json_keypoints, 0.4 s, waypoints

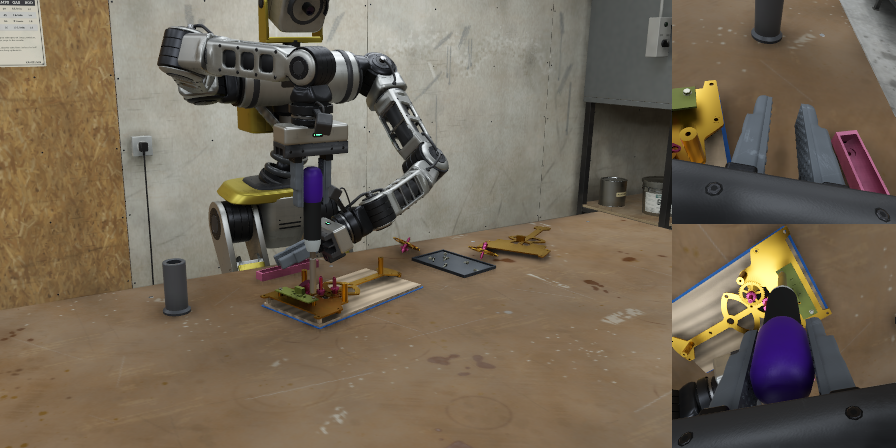R 574 -216 204, -3 0 -100, 0 -100 0, 34. L 430 -204 56, -7 -94 -34, -99 10 -8, 20. Base. Camera 1568 -702 450, -85 46 -25, 47 88 -1
{"right": {"points": [577.6, -215.8, 324.0, 573.7, -189.0, 204.0, 573.5, -243.0, 204.1]}, "left": {"points": [437.6, -91.8, 97.4, 409.9, -202.3, 54.6, 449.4, -206.2, 57.7]}, "base": [0.0, 0.0, 0.000]}

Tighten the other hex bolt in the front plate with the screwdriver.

{"right": {"points": [577.7, -215.8, 320.8, 573.9, -206.0, 200.9, 573.8, -226.2, 200.9]}, "left": {"points": [437.3, -91.8, 97.7, 409.6, -202.2, 54.9, 449.2, -206.1, 58.0]}}
